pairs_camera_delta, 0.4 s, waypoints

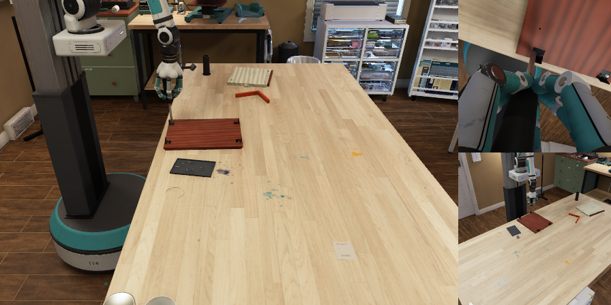R -244 -236 1567, -5 85 52, -55 41 -73, 19, tips 0 -17 144, 8 -3 143, 5 9 143, -17 19 146, -29 -16 147. Base. Camera 1505, 0 -86 -52

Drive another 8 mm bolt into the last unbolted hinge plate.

position x=+0 y=+4 z=+2 rotation rx=+0.5 ry=-0.3 rz=+1.0 grip=-14 thumb thumb_x=+0 thumb_y=+22 thumb_z=-15 index index_x=-20 index_y=+13 index_z=-18 middle middle_x=-15 middle_y=-21 middle_z=-20 ring ring_x=+22 ring_y=-31 ring_z=-27 little little_x=+34 little_y=+25 little_z=-22 | base forward=+0 left=+0 turn_left=+0.0
